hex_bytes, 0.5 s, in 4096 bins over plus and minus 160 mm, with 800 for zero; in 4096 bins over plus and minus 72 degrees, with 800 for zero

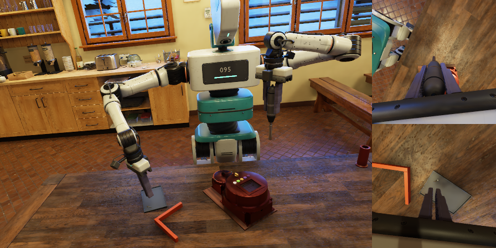R -217 652 822, 17 98 -3, -62 13 78, 7. L 302 368 919, 0 100 0, 59 0 -81, 35. Base. Camera 718, -4 40 92, 100 10 0

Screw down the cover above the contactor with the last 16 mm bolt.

87B79E8AC82C7A8C7FEE9800800800800800800FFE800800800
